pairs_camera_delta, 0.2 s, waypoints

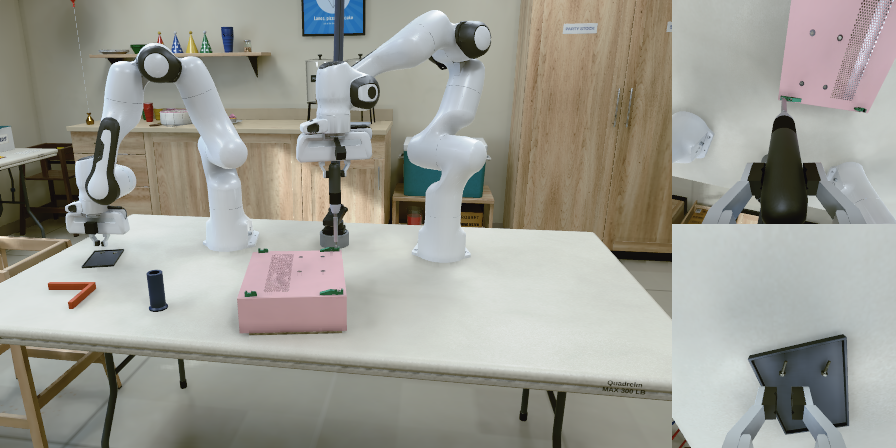R -777 61 1797, 1 96 29, 99 2 -11, 12. L -3 -137 1463, 2 96 27, -98 7 -17, 32. Camera 617, -1 -96 -29

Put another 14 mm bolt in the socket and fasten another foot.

L: position x=+0 y=+3 z=+0 grip=-32
